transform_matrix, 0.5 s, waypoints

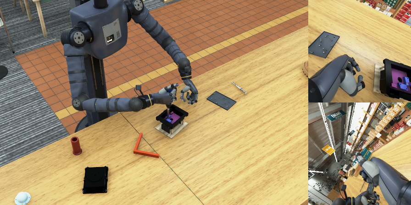R 586 -33 259, -8 99 10, 99 7 10, 0, tips 66 94 79, 21 38 76, 5 32 69, -11 31 68, -28 43 75. L 588 78 59, 5 -72 -69, -83 -41 37, 4, tips 18 -33 107, 18 -61 108, 7 -43 74, -10 -40 66, -21 -39 60. Base. Camera 1418 -1171 1415, -48 56 -67, 76 65 -1
right matrix: -0.091 0.993 -0.080 0.586 -0.106 0.070 0.992 -0.033 0.990 0.099 0.099 0.259; gripper: 0.000; thumb: 0.066 0.094 0.079; index: 0.021 0.038 0.076; middle: 0.005 0.032 0.069; ring: -0.011 0.031 0.068; little: -0.028 0.043 0.075
left matrix: 0.550 -0.834 0.046 0.588 -0.560 -0.409 -0.720 0.078 0.620 0.370 -0.692 0.059; gripper: 0.004; thumb: 0.018 -0.033 0.107; index: 0.018 -0.061 0.108; middle: 0.007 -0.043 0.074; ring: -0.010 -0.040 0.066; little: -0.021 -0.039 0.060
base: 0.000 0.000 0.000

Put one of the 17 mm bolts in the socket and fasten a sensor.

right matrix: -0.092 0.992 -0.080 0.585 -0.101 0.071 0.992 -0.033 0.991 0.100 0.094 0.256; thumb: 0.064 0.095 0.079; index: 0.022 0.039 0.072; middle: 0.005 0.033 0.063; ring: -0.011 0.032 0.063; little: -0.028 0.043 0.074
left matrix: 0.549 -0.834 0.046 0.588 -0.560 -0.408 -0.720 0.078 0.620 0.370 -0.692 0.059; middle: 0.007 -0.044 0.074; ring: -0.010 -0.040 0.065
base: 0.000 0.000 -0.001
